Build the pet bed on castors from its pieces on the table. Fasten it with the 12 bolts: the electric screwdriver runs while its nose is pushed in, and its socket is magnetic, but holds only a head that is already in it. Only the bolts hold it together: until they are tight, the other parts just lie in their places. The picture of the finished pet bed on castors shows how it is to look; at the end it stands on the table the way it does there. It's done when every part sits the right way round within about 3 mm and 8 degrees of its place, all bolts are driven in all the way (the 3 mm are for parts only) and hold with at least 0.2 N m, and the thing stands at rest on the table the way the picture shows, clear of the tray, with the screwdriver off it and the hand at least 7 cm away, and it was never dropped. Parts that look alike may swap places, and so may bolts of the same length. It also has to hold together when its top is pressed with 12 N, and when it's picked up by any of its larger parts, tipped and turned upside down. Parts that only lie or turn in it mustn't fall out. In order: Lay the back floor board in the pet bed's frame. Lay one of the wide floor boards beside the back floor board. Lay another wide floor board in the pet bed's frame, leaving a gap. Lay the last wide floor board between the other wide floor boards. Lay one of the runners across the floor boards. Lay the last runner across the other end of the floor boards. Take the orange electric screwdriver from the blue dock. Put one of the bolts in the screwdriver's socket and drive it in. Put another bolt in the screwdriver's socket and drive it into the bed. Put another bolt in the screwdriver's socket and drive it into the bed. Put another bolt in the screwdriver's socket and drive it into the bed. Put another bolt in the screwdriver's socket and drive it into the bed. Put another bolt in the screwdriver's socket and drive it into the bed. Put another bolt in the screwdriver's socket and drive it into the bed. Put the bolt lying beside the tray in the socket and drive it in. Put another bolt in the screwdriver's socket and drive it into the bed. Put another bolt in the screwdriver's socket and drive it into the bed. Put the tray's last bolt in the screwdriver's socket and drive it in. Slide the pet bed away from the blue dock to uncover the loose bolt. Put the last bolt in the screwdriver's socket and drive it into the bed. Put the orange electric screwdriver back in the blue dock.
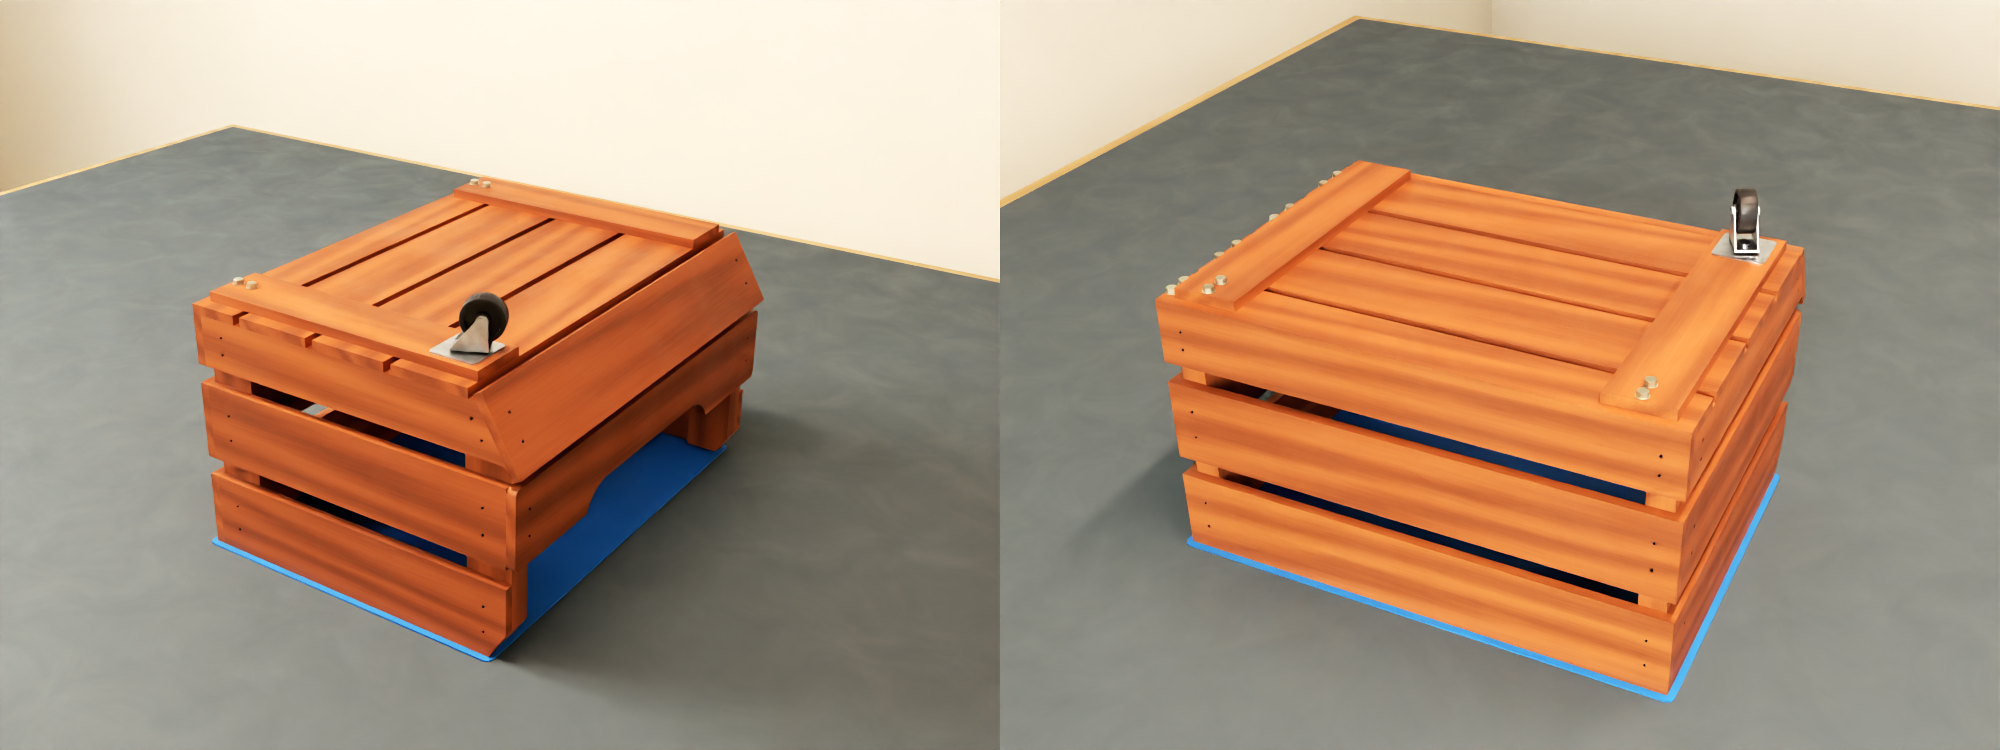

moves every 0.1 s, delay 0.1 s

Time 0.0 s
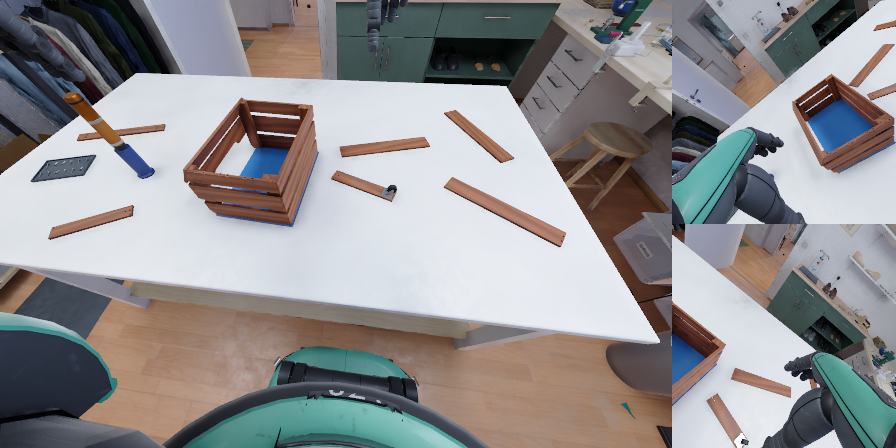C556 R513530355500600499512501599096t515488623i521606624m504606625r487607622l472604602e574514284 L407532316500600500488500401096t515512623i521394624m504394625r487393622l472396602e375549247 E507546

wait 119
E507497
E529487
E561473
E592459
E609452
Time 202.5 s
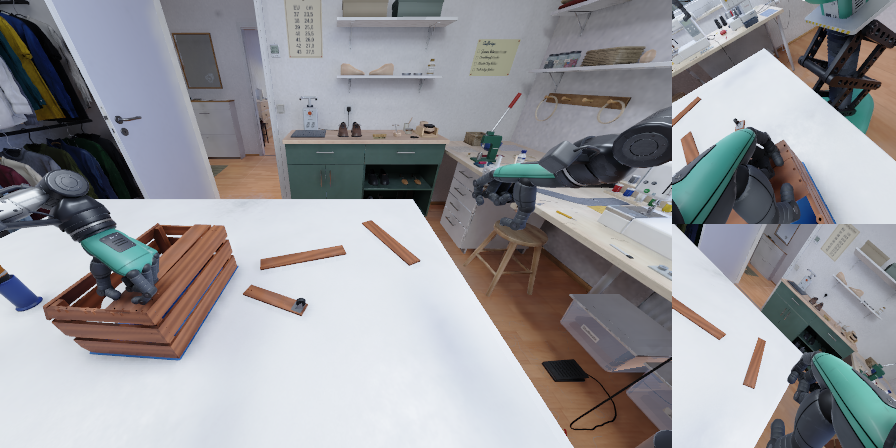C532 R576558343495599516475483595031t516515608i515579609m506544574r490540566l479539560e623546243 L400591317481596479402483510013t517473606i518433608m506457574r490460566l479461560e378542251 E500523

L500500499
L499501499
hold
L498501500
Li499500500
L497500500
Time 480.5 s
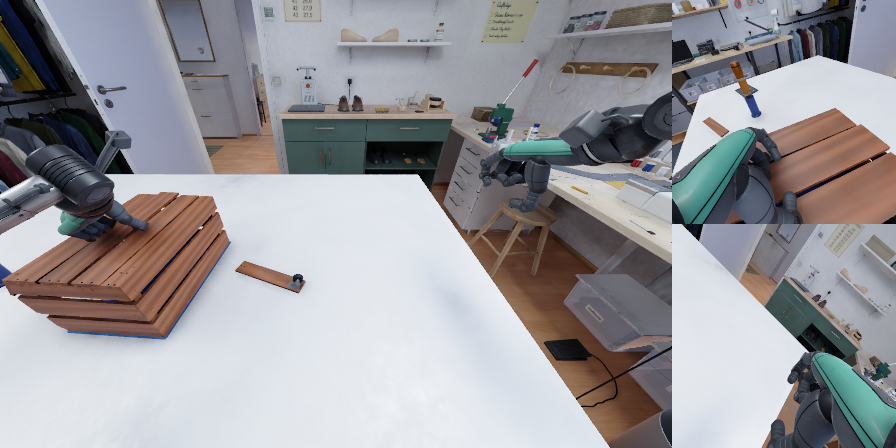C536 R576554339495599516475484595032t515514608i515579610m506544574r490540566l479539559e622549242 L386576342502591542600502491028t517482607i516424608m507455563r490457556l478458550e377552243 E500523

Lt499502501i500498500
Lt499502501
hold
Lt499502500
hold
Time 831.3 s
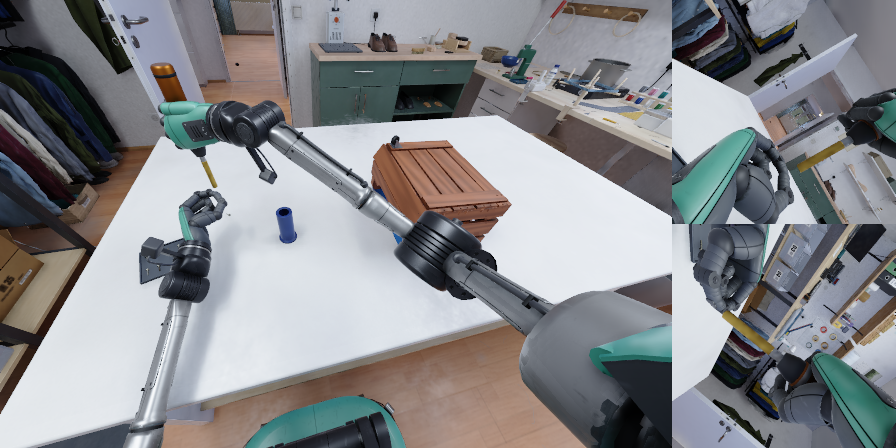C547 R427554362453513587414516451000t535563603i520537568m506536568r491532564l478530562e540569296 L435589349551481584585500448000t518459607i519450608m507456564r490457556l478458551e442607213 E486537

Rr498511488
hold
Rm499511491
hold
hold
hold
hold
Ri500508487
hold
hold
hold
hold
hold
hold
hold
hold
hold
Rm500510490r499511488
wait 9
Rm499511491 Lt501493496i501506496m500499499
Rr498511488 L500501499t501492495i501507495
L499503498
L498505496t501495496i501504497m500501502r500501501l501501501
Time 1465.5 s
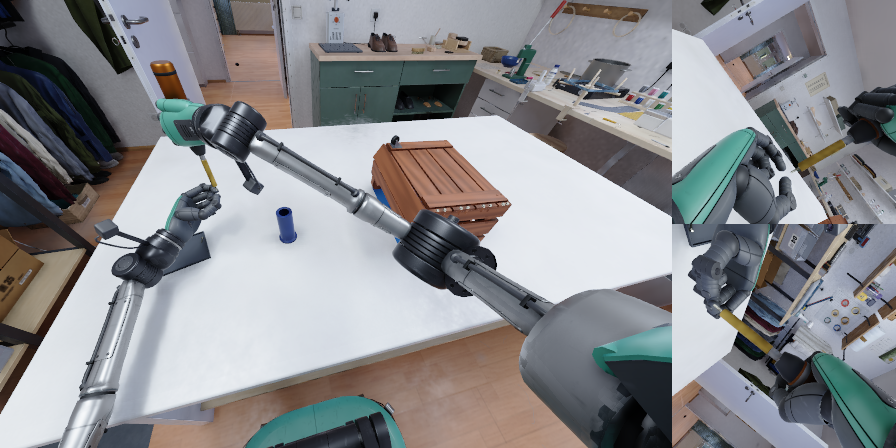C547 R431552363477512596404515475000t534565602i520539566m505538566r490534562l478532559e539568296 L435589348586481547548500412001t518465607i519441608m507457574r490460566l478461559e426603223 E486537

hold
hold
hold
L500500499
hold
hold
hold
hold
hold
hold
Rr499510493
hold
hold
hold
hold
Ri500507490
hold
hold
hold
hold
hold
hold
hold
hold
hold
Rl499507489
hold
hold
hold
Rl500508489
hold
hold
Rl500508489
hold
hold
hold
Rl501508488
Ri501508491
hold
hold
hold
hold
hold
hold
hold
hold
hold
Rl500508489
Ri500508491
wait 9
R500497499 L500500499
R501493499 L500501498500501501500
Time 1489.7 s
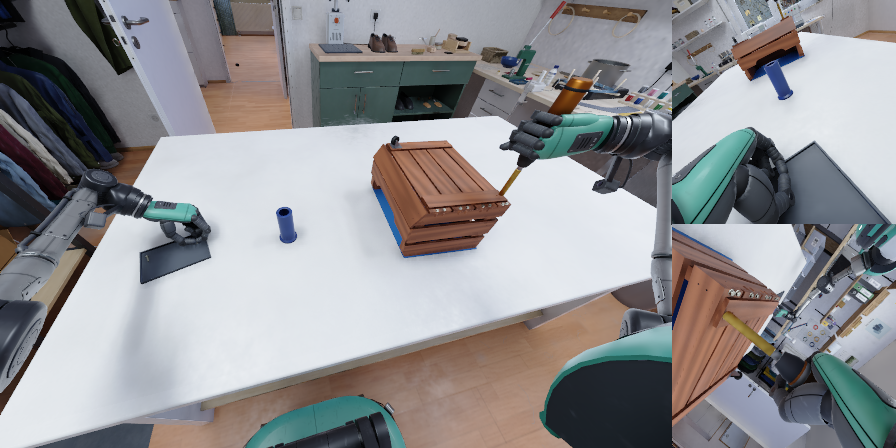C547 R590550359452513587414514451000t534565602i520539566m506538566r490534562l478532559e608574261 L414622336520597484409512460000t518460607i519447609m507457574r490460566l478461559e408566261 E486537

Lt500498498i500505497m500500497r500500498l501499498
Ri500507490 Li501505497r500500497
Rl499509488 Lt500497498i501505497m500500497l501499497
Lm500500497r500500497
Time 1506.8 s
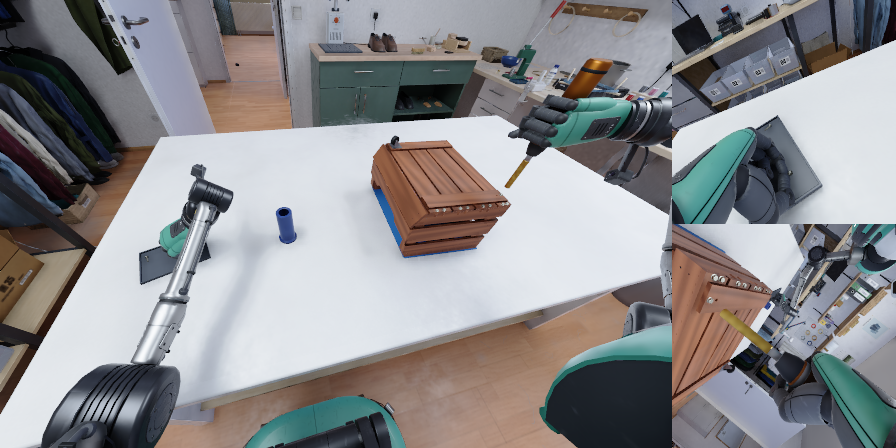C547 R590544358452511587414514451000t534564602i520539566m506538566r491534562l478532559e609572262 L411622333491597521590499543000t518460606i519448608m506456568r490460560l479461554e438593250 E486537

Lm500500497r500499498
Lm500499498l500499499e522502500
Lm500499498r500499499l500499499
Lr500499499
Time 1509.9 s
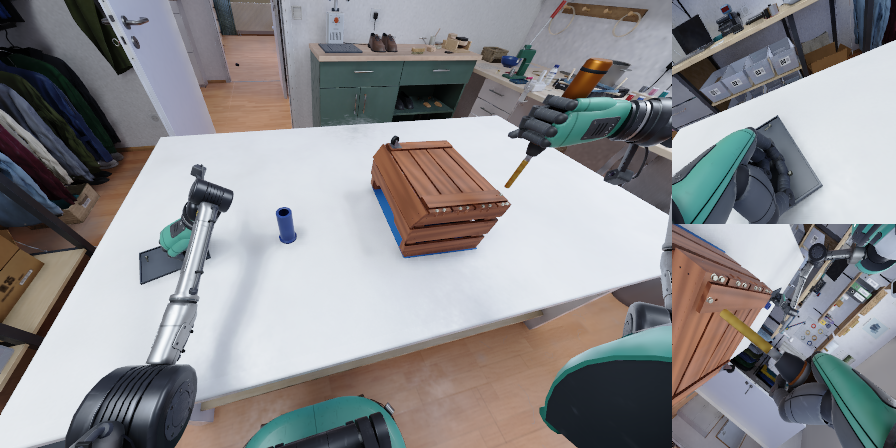C547 R589543358452511587414514451000t534564602i520539566m505537566r490534562l478532559e608573262 L411622333491597521590499543000t518461606i519448608m506455564r490458558l478459552e442593250 E486537

R467483500499502499500 L499490499e492498501
R458478500500502500500 L495484498501501500500
R454477500500502500500 L487478497503502499500
R452477500500502500500e500496506 L477477494506504498500t501497499
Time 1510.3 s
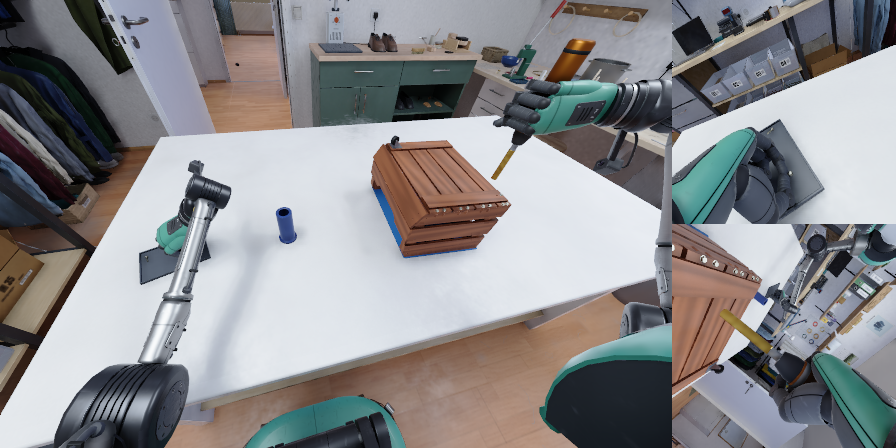C547 R575536359454512588413514453000t534564602i520539566m505537566r490534562l478532559e607573264 L410617332491597522591499542000t517461606i519448608m506455564r490458558l478459552e439593250 E486537

R452477500500502500500 L467475491509506497500
R453476500500502500500 L465477490512509496500e477509479
R453476500500502500500i501508491 L472476492514510495500
R453479500500502500500m500510493 L483477495516512495500e477507475
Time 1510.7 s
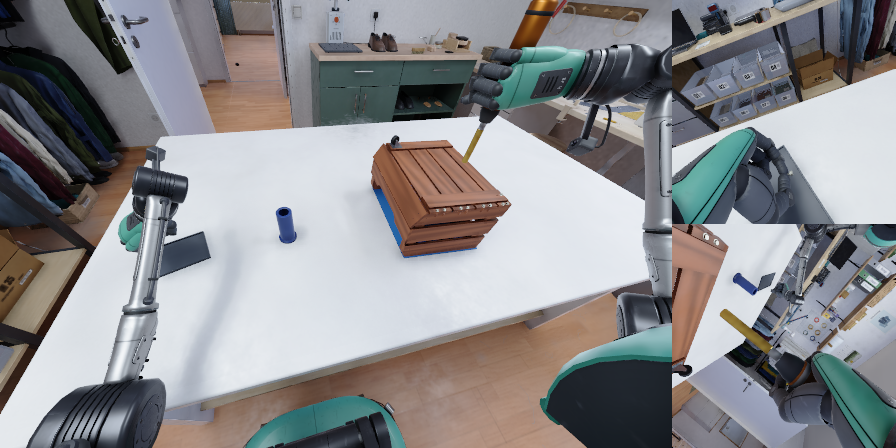C547 R555527359458512590411515456000t534564602i520539566m505537566r490534562l478532559e608569268 L398607330499593536594489531000t518461606i519448608m506455564r490458558l478459552e431596242 E486537

R453483500500502500500 L495478498518513495500e473507472
R452488500500502500500l501507488 L502480500519514494500e478507471
R450494500500502500500 L505481502520515493500
R448499500500502500500 L509484504520515493500
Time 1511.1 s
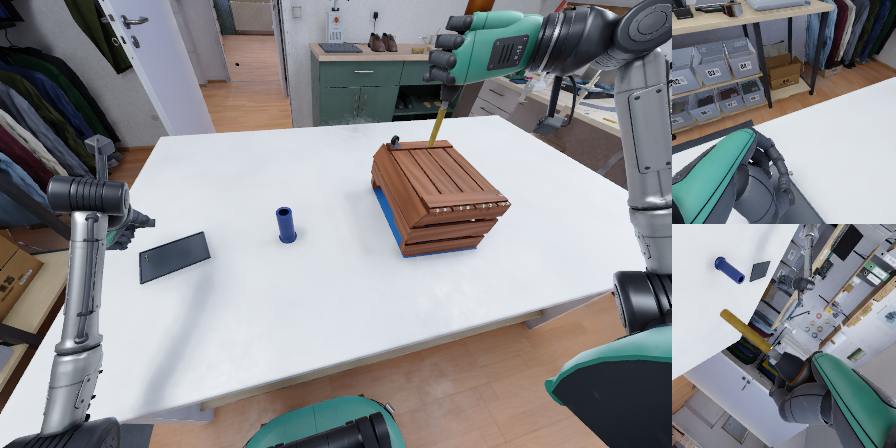C547 R535521360461513591410515459000t534565602i520539566m506537566r490534562l478532559e606564275 L397598330515581557597476509000t518461606i519448608m506455564r490458558l478459552e423599231 E486537

R447501500500502501500 L513489505520515493500
R447500501500502501500 L518495507521515493500
R447500500500502500500 L521500509521515493500
R447501500500502500500 L523502511521515493500e503506473
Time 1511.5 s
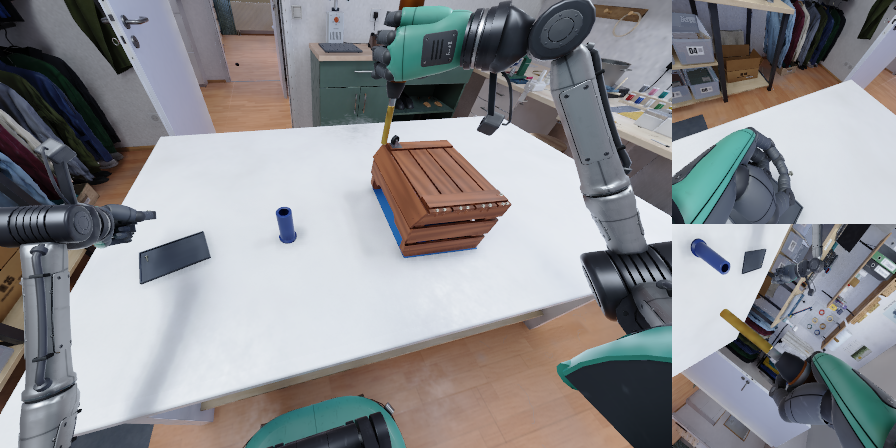C547 R513522361464513592409514462000t534564602i520539566m506537566r491534562l478532559e597563284 L403593333536559572593469479000t518461606i519448608m506455564r490458558l478459552e427603221 E486537

R447501500500502500500 L523502511521515494500
R447502501500503500500l500507489 L523503511520515493500
R448502501500503500500 L523504511520515493500
R449505501500502500500i500508491 L524504512521515493500
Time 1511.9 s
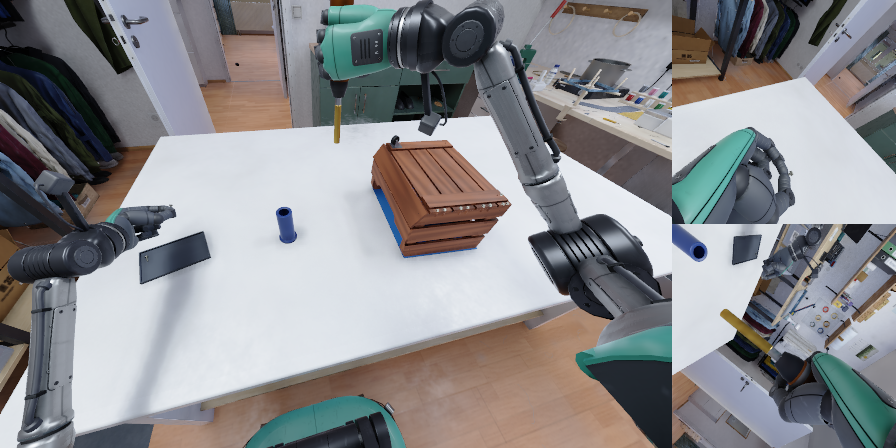C547 R492523361467512594407515466000t534565602i520539566m506537566r491534562l478532559e583563293 L414593338557533575582470451000t518461606i519448608m506455564r490458558l478459552e427604213 E486537

R450509501500502500500 L525505513521516493500
R452514500500502500500 L524504513520515493500
R456519500500502500500e464511504 L521505512518514494500e480492504
R458521500500502500500 L519505511517513494500e499498513
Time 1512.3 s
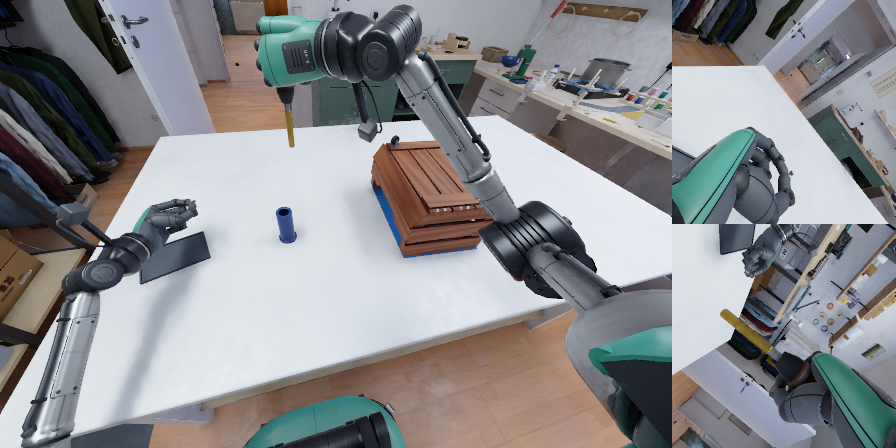C547 R472528362470512595406515468000t534565602i520539566m506537566r490534562l478532559e568566297 L425593343574506567566481428000t518460606i519448608m506455564r490458558l478459552e420602212 E486537

R457523501499502500500 L520504512518513494500
R455525501499502500500 L521500512518512494500e525504528
R455526500500502500500 L517494509514509495500e513500522
R454525500500502500500e468502498 L510489505509506497500
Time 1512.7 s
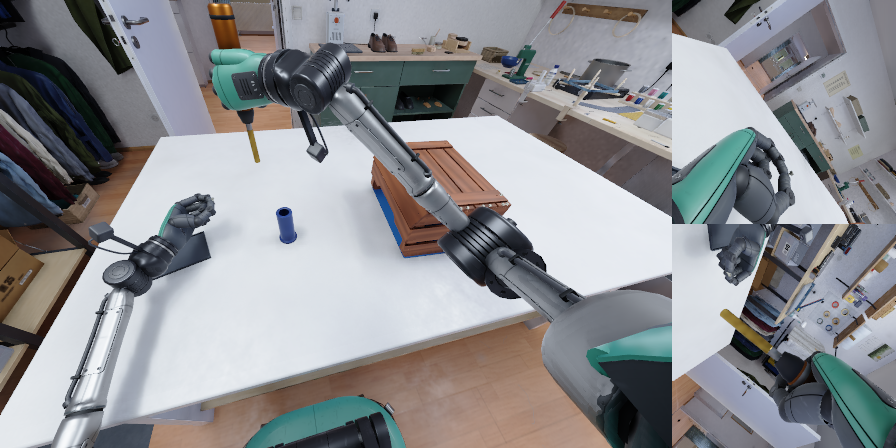C547 R453538362473512595405515471000t534565602i520539566m506537566r490534562l478532559e553570297 L433593348584485551551496414000t518460606i519448608m506455564r490458558l478459552e427603221 E486537

R454524500500502499500l501508489e469497499 L505488502t500497498
R458523500500502499500 L502490500e494498500
R466521500 L500493499
R476516500499501500500r499510492 L500496499
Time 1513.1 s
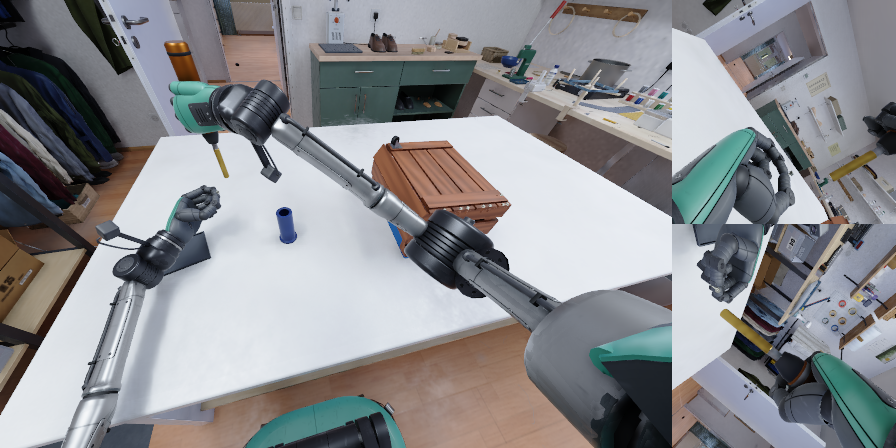C547 R436548363476512596405515474000t534565602i520539566m506537566r490534562l478532559e540569295 L435589348586481547548499412000t518460606i520448608m506455564r490458558l478459552e425602223 E486537

R488510500
R497505500 L501499500
Rm499510493
hold
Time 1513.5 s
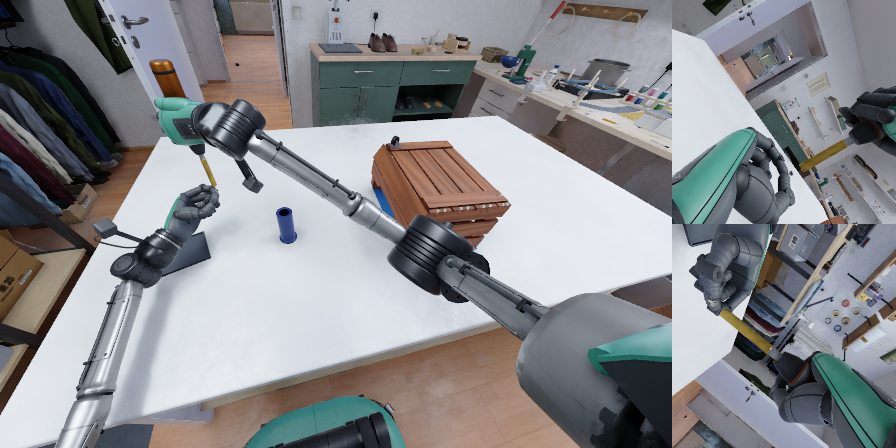C547 R431552363477512596404515475000t534565602i520539566m506537566r491534562l478532559e537570294 L435589348586481547548499412000t518460606i520448608m506455564r490458558l478459552e425602223 E486537

R500499499r499510493
hold
R500499499l499510489
hold
hold
Rm500510493
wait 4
Ri501507490
hold
hold
hold
Lt499497499
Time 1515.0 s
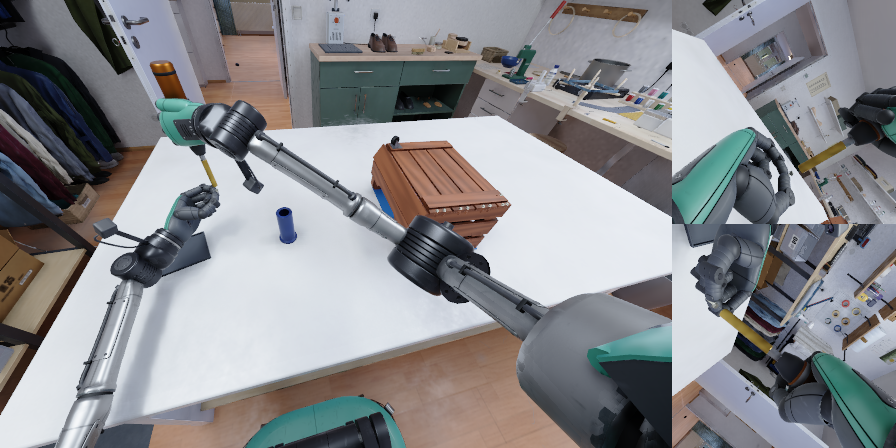C547 R431552363477512596404515475000t534564602i520539566m505537566r491534562l478532559e537570294 L435589349586481547548499412000t518460606i520448608m506455564r490458558l478459552e425602223 E486537

hold
hold
hold
hold
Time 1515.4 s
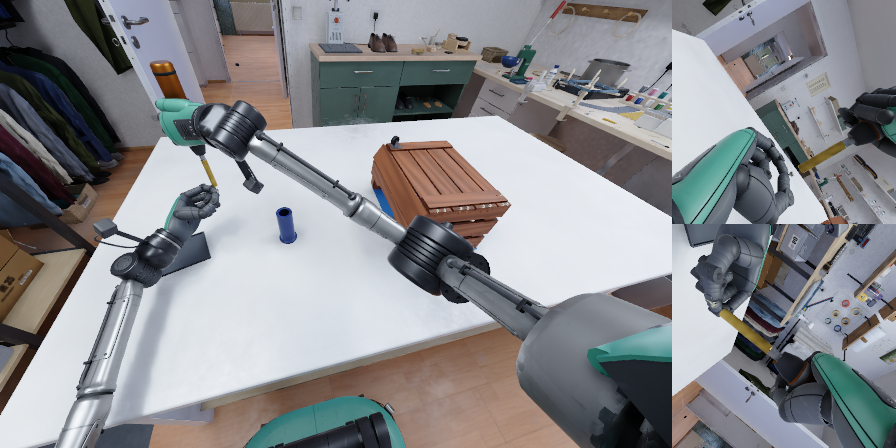C547 R431552363477512596404515475000t534564602i520539566m505537566r491534562l478532559e537570294 L435589349586481547548499412000t517460606i519448608m506455564r490458558l478459552e425602223 E486537

hold
hold
Lt501497499
hold
Ri500508491
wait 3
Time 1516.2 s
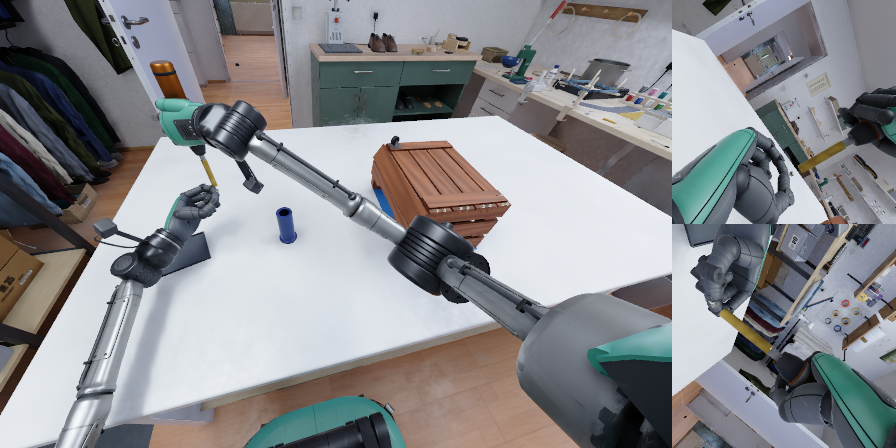C547 R431552363477512596404515475000t534565602i520539566m505537566r491534562l478532559e537570294 L435589349586481547548499412000t517460606i519448608m506455564r490458558l478459552e425602223 E486537

Rr499510492
hold
hold
hold
hold
Rl499509488
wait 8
Ri501508491
hold
Rl500510488
hold
hold
Li501504497
hold
hold
Li500504497
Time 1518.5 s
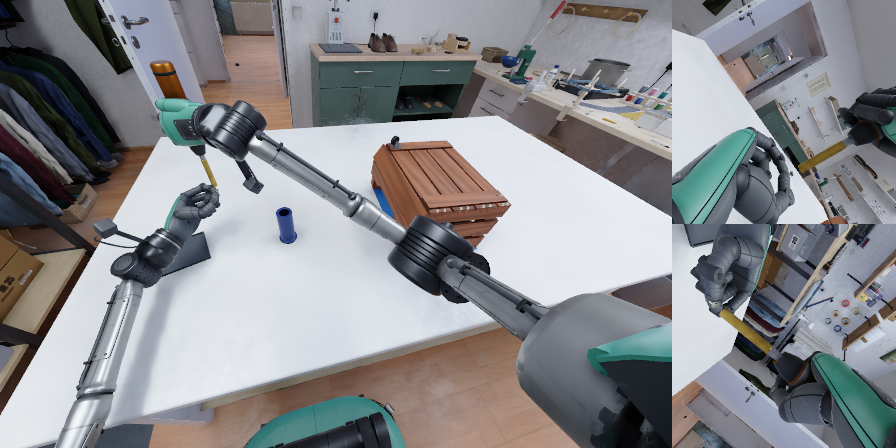C547 R431552363477512596404515475000t534565602i520539566m505537566r491534562l478532559e537570294 L435589349586481547548499412000t518460606i520448608m506455564r490458558l478459552e425602223 E486537

Rr498510493 Lt500497498
L501497499500500498500t500496498i500505496r500499499
L501495499499500497500m500500499l500499499
Rl499509489 L501495499499500496500t501496498r500499498
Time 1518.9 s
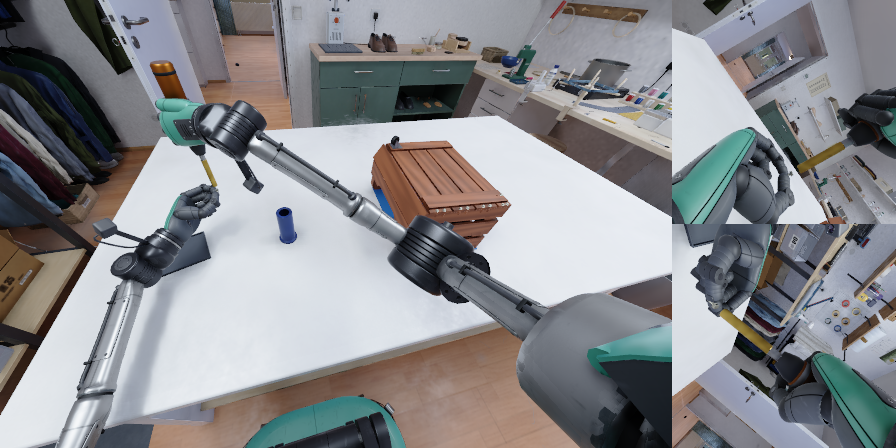C547 R431552363477512596404515475000t534565602i520539566m505537566r490534562l478532559e537570294 L435588348585479547548498412000t517460606i519448608m506455564r490457557l478459552e425602222 E486537

Rr499510493 L501496500500500496500
L501497500
L500497500501500498500
hold
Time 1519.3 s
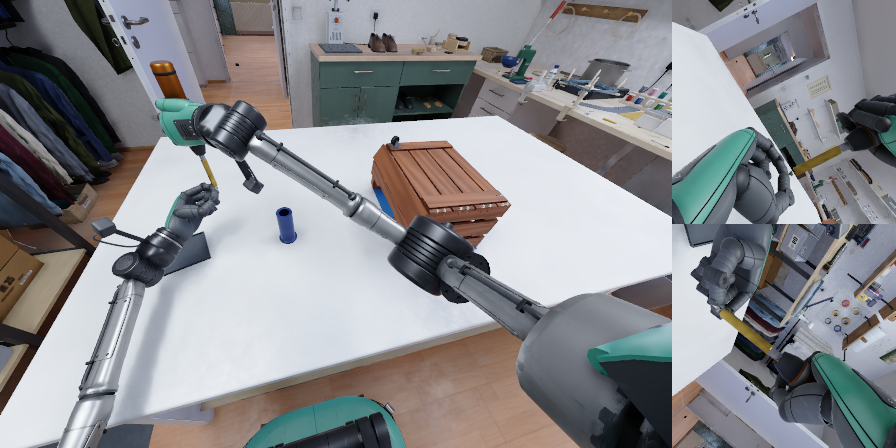C547 R431552363477512596404515475000t534565602i520539566m505537566r490534562l478532559e537570294 L435586348585475547548496412000t518460606i519448608m506455563r490457556l478458551e426603223 E486537

hold
Rl500509488
hold
hold
hold
hold
hold
Rr499510492
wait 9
Ri500508490
hold
Lt500496498
Rr499510493
hold
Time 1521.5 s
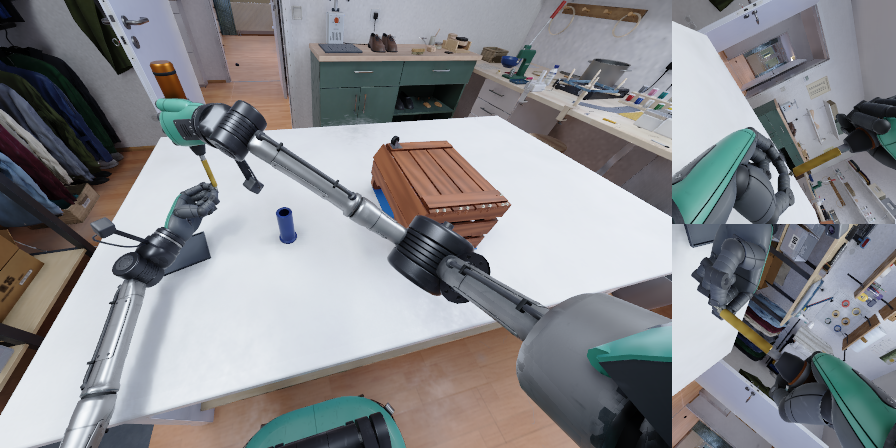C547 R431552363477512596404515475000t534565602i520539566m505537566r491534562l478532559e537570294 L435586349584475547548496412000t517460606i519448608m506455563r490457556l478458551e426603223 E486537

hold
hold
Rl500509489
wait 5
L501499500
L501498500
hold
L500499499
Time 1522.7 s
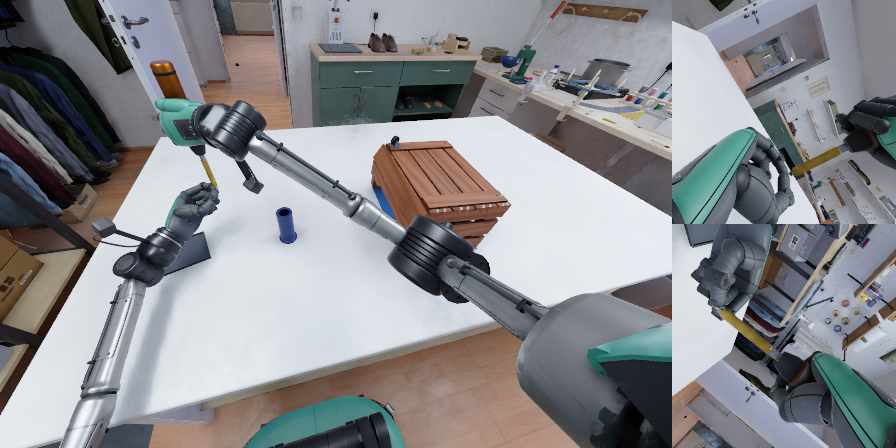C547 R431552363477512596404515475000t534565602i520539566m505537566r491534562l478532559e537570294 L435586349584475547548496412000t517460606i519448608m506455563r490457556l478458551e426603223 E486537

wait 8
L500498499
hold
hold
Ri501507491
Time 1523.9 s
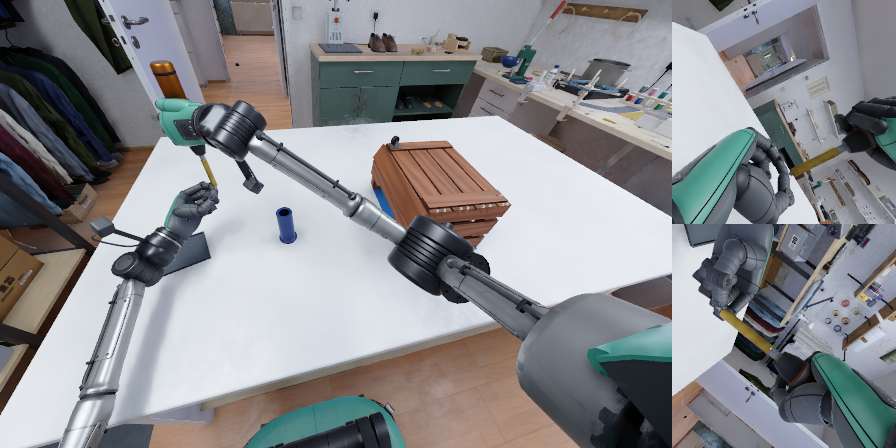C547 R431552363477512596404515475000t534564602i520539566m505537566r491534562l478532559e537570294 L435586348584475547548496412000t517460606i519448608m506455563r490457556l478458551e426603223 E486537

hold
hold
hold
hold
Rr499510492
hold
hold
hold
L500499500
Rl499509489
hold
hold
hold
hold
Rl500509489
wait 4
Ri500508491
L500498499
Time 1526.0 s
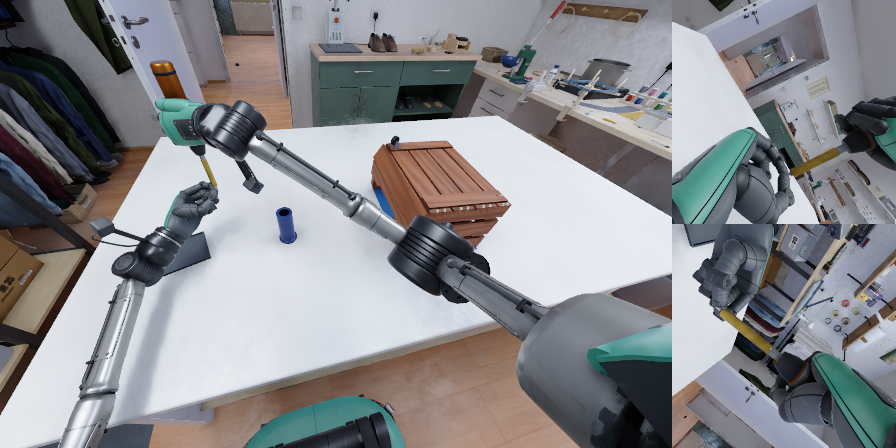C547 R431552363477512596404515475000t534564602i520539566m505537566r491534562l478532559e537570294 L435586349584475547548496412000t517460606i519448608m506455563r490457556l478458551e426603223 E486537

hold
Rr498510493
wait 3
R500499499500500500500
hold
Rr499510493 Li501506496
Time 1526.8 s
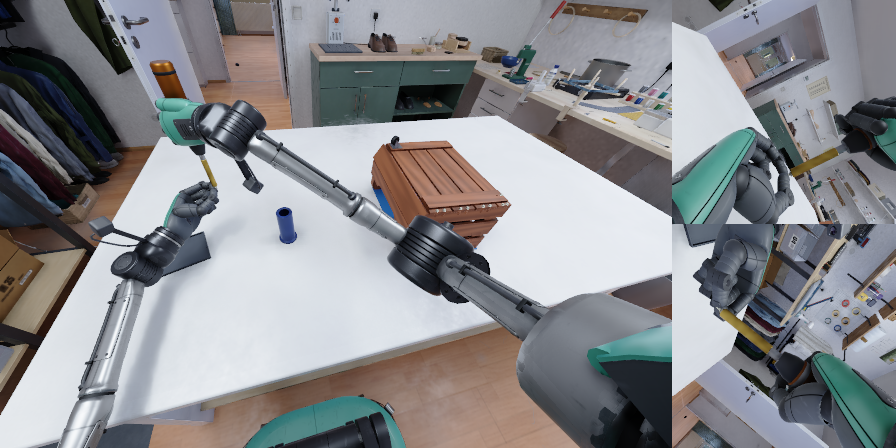C547 R431552363477512596404515475000t534565602i520539566m505537566r490534562l478532559e537570294 L435585348584475547548496412000t517460606i519448608m506455563r490457556l478458551e426603223 E486537

L501499500
R501499500
hold
hold
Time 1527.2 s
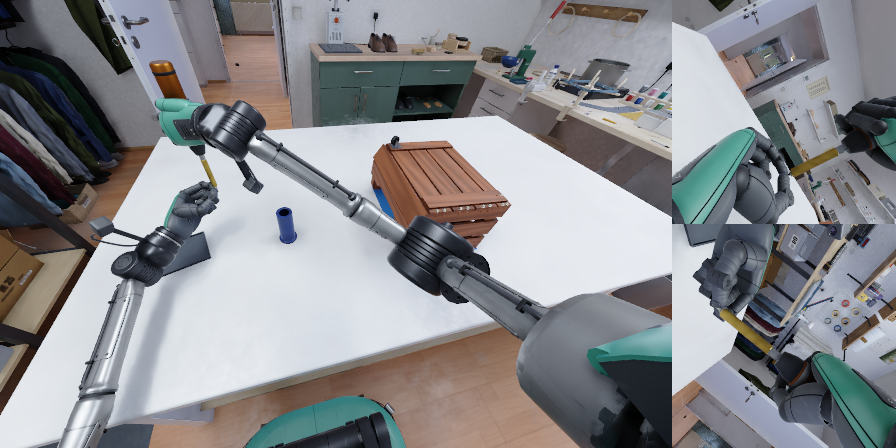C547 R431552363477512596404515475000t534565602i520539566m505538566r490534562l478532559e537570294 L435585348584475547548496412000t517460606i519448608m506455563r490457556l478458551e426603223 E486537

hold
hold
Rr499510492 L500498499
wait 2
L501498499
hold
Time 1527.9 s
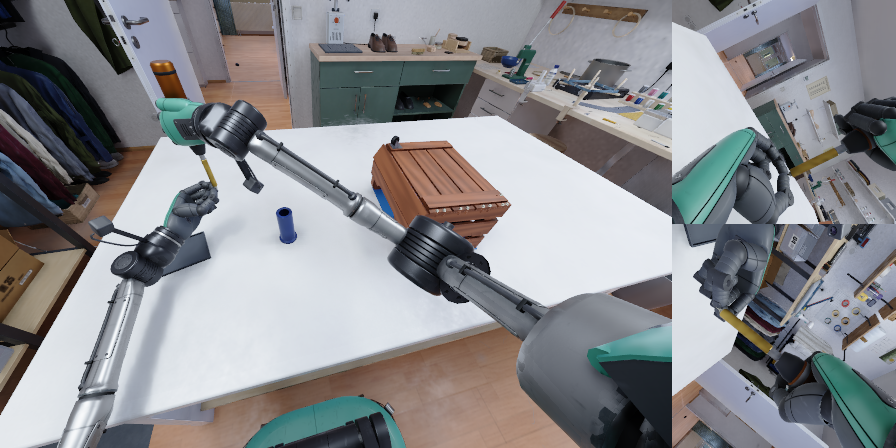C547 R431552363477512596404515475000t534565602i520539566m505537566r491534562l478532559e537570294 L435585348584475547548496412000t517460606i519448608m506455563r490457556l478458551e426603222 E486537

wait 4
Ri501507490
hold
hold
L500498499t501492496i502510493m500500501r500500501l501501501
L500497499500500501500t503486492i504515489
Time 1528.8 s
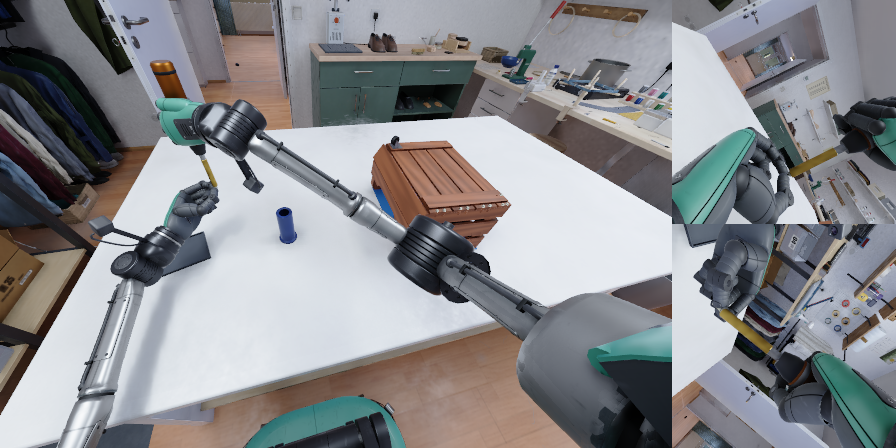C547 R431552363477513596404515475000t534564602i520539566m505537566r491534562l478532559e537570294 L435585348584475547548496412000t517460606i519448608m506455563r490457556l478458551e426603222 E486537

L500496499499500501500t503483490i504517487
L500495499499500501500t503483489i504517486m500500499r500500499
L501494498l500499499
L501494498500500501500
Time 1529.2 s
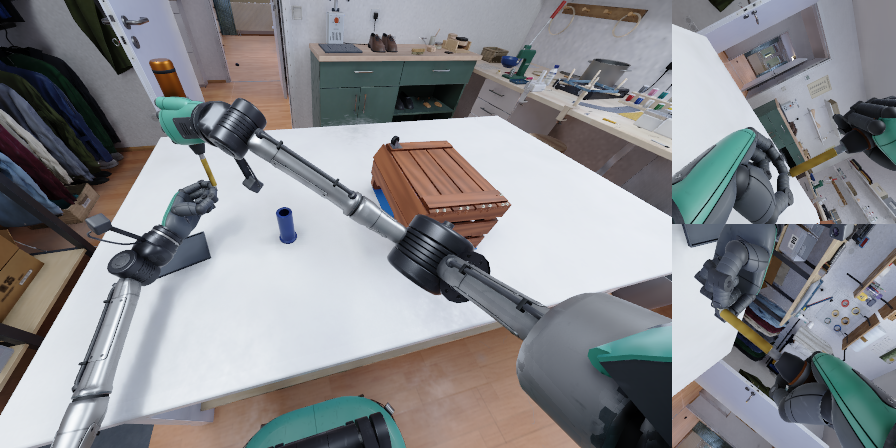C547 R431552363476513596404515475000t534564602i520539566m505537566r491534562l478532559e537570294 L435584348585476548548496412000t517460606i519448608m506455563r490457556l478459552e424602222 E486537

L501494499
Rr500510493 L500495500
hold
Ri500508491 L500497499m500499500
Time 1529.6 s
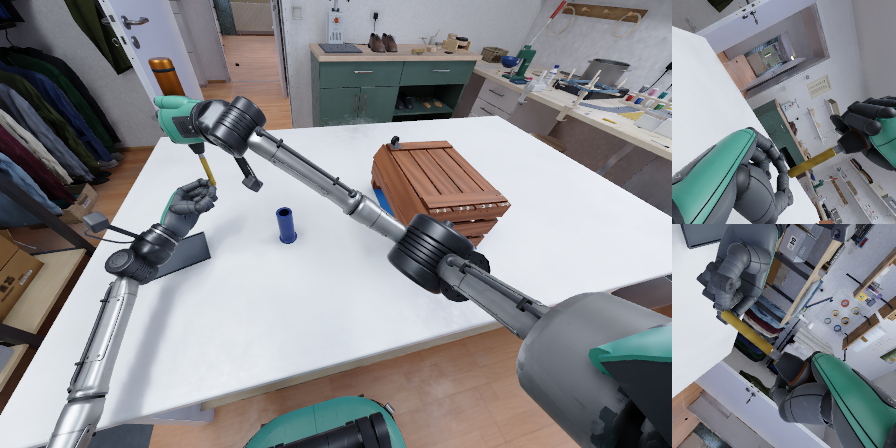C547 R431551363476514596404515474000t534564602i520539566m505537566r491534562l478532559e537570295 L435583348585477548548496412000t516459606i519448608m506456563r490457556l478458551e423602221 E486537

Rr499510493
hold
L501497500t504483489i504516489
hold
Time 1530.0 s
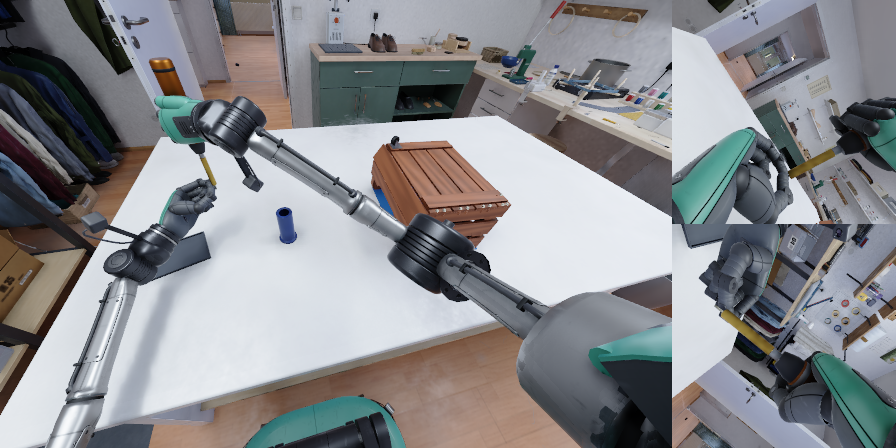C547 R431552363476514596405515474000t534564602i520539566m505537566r491534562l478532559e537569295 L435583348585477548548496412000t517459606i519449607m506455563r490457556l478458551e423602221 E486537

hold
Ri501508491 Lt504483488
hold
Lt504482488
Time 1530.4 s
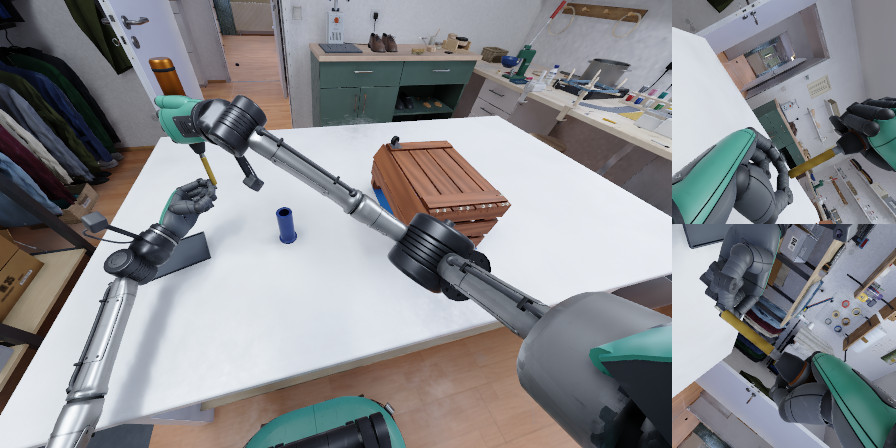C547 R431551363476514596405515474000t534564602i520539566m505537566r491534562l478532559e537569295 L435583348585477548548496412000t517458606i519449607m506455563r490457556l478458551e423602221 E486537

Rr498510492
Lt504483488
Rl500509488 L501498500t503485490i503514490
L501501501t504482487i504517487
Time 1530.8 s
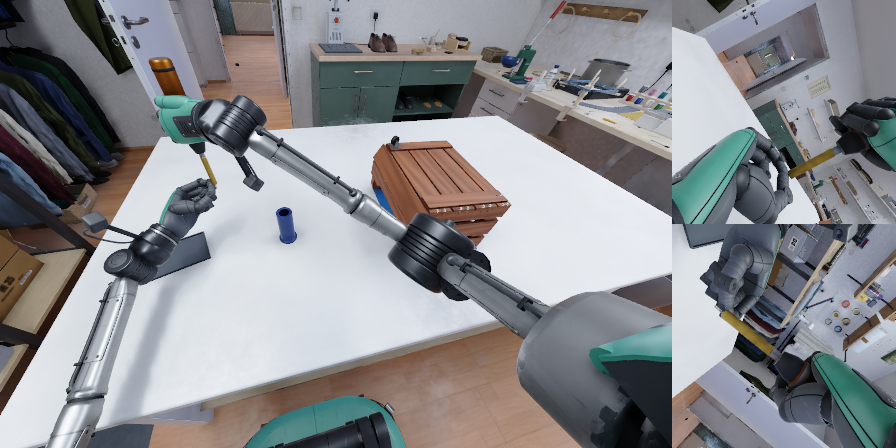C547 R431551363476514596405516474000t534564602i520539566m505537566r490534562l478532559e537569295 L435583348585477548548496412000t517458606i519449608m506455563r490457556l478458551e423602221 E486537

L501504501t503486491i503513491m500501501r499500501l500500501
L501505501501500499500t502491494i502508494m500502503r500501502
L501504501t501500498i500499498m500501504r500502506l501502505
Rr499510493 L501504501t501506500i499493500m500500509r500502508
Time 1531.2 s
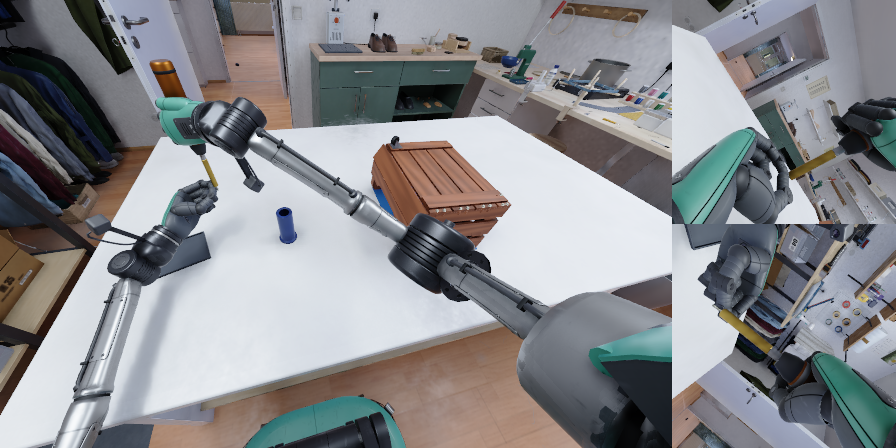C547 R431552363476513596405516474000t534564602i520539566m505537566r490534562l478532559e537570295 L435584348585475547548496412000t517458606i519449607m506456565r490458558l478459553e426603222 E486537

L500504501t501507501i499493501m500500508l501502506
L499504500499500501500r500501505l500501504
L500503499499500502500t500504501r500500502l500501503
L500504499499500503500t500501500i500499500m500500502
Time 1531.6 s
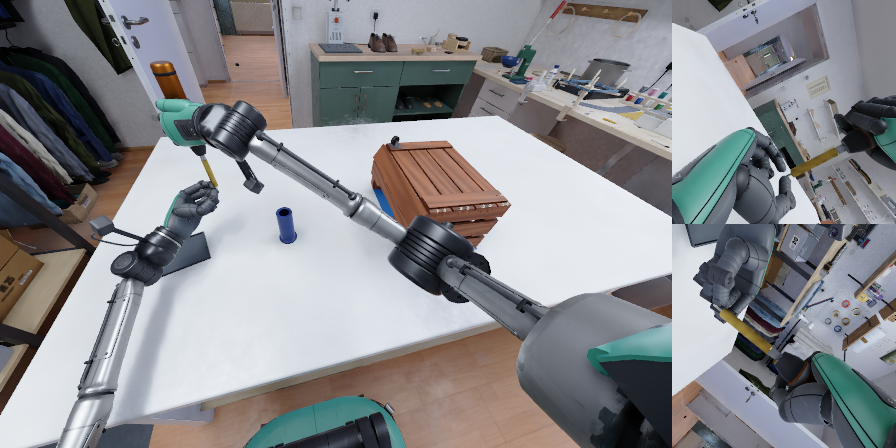C547 R431552363477512596404515475000t534564602i520539566m505538566r490534562l478532559e537570294 L435586348585476547548496412000t518464607i518442608m506456573r490460566l479461559e425602222 E486537

L500506499500500503500
L499506500501500504500
L499505500501500503500
L500502500
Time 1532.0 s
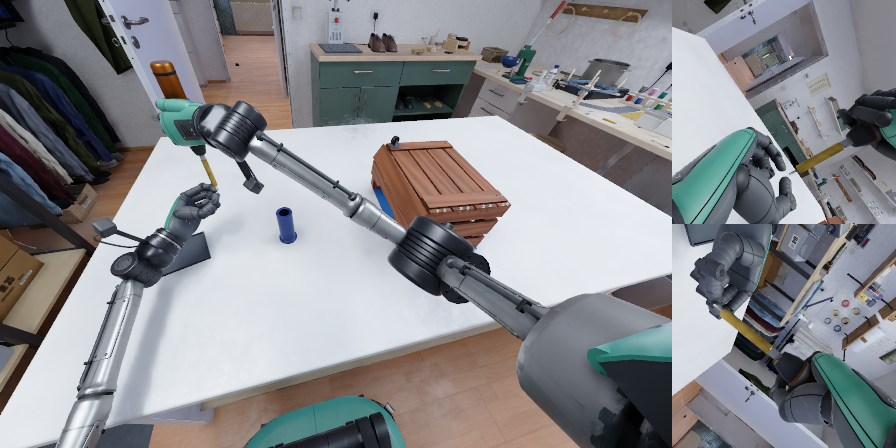C547 R431552363477512596404515475000t534564602i520539566m505538566r490534562l478532559e537570294 L435588348586480547548499412001t518465607i518441608m507457574r490460566l479461559e426602223 E486537

hold
hold
hold
hold
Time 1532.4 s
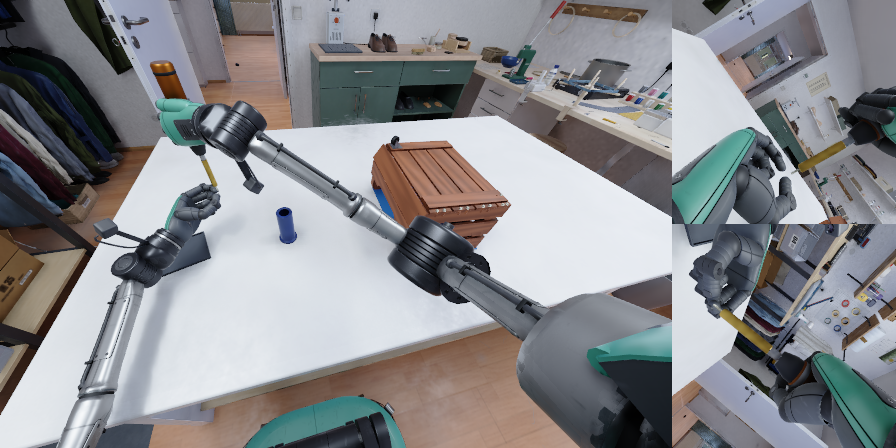C547 R431552363477512596404515475000t534564602i520539566m505538566r490534562l478532559e537570294 L435589348586480547548499412001t518465607i518441608m507457575r490460566l479461559e426602223 E486537

Rm500510493
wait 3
Rr500510492
Ri500508491
hold
hold
Rl499508488
Rr499510492
hold
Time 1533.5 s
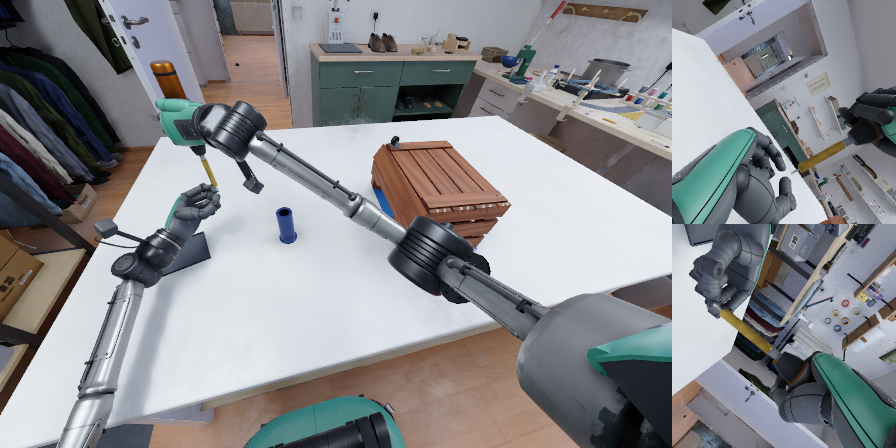C547 R431552363477512596404515475000t534564602i520539566m506538566r491534562l478532559e537570294 L435589348586480547548499412001t518465607i518441608m507457575r490460566l479461559e426602223 E486537

hold
Rr498510493l500509488
hold
hold
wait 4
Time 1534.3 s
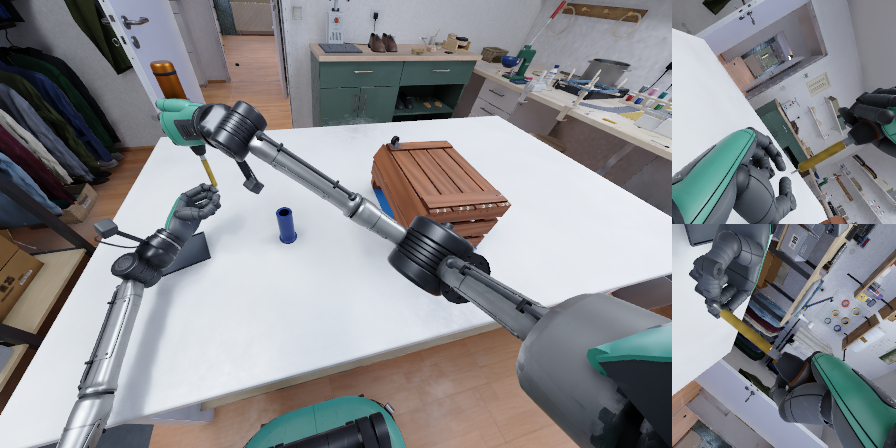C547 R431552363477512596404515475000t534564602i520539566m506538566r490534562l478532559e537570294 L435589348586480547548499412001t518465607i518441608m507457575r490460566l479461559e426602223 E486537

hold
hold
Ri501508491
Rr499510492
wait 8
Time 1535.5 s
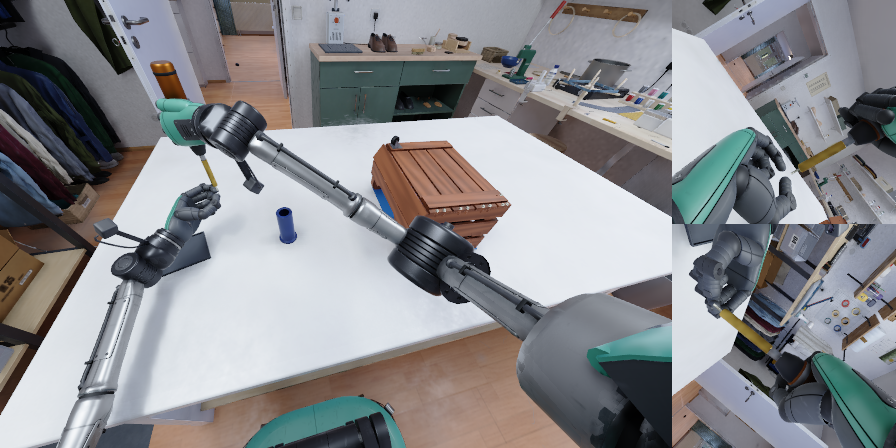C547 R431552363477512596404515475000t534564602i520539566m506538566r491534562l478532559e537570294 L435589348586480547548499412001t518465607i518441608m507457575r490460566l479461559e426602223 E486537

hold
Rm499510493
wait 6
Rr499510493
Rm500510493
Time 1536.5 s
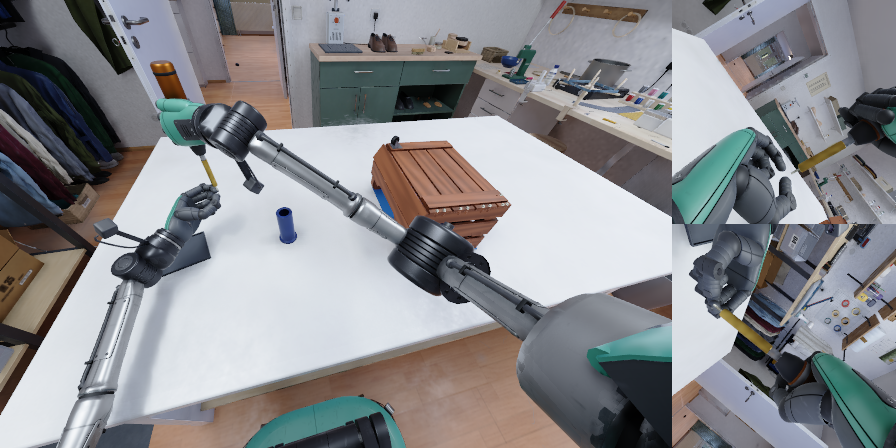C547 R431552363477512596404515475000t534564602i520539566m505538566r491534562l478532559e537570294 L435589348586480547548499412001t518465607i518441608m507457575r490460566l479461559e426602223 E486537

hold
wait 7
R500496499 L500501499
R502493500499499500500i500507490 L500503499
R508486501498497500500 L500506499
